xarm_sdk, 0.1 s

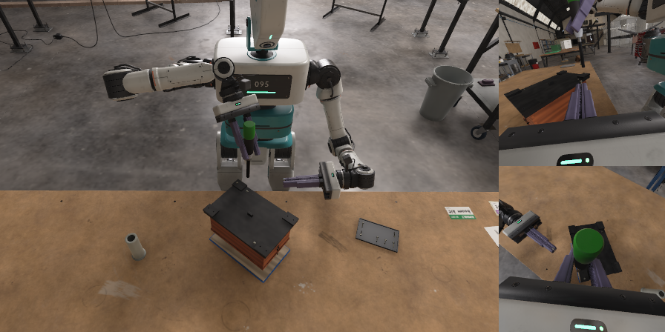R 407 -39 1109, 57 31 -76, 49 -87 0, 30. L 405 85 971, -1 -99 -10, -100 1 0, 2. Base. Camera 1087 -64 1767, -69 2 -72, 1 100 2
right.set_servo_cartesian([407.1, -38.9, 1109.3, -180.0, -40.4, 29.1])
right.set_gripper_position(196)
left.set_servo_cartesian([404.7, 85.0, 970.7, 179.7, -84.0, -90.0])
left.set_gripper_position(10)
base.move(0.0, 0.0, 0.0)

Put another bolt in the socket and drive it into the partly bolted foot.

right.set_servo_cartesian([411.4, 7.9, 1120.2, -180.2, -40.9, 33.7])
right.set_gripper_position(3)
left.set_servo_cartesian([404.5, 85.2, 970.4, 179.6, -84.0, -89.9])
left.set_gripper_position(0)
base.move(0.0, -0.1, 0.0)
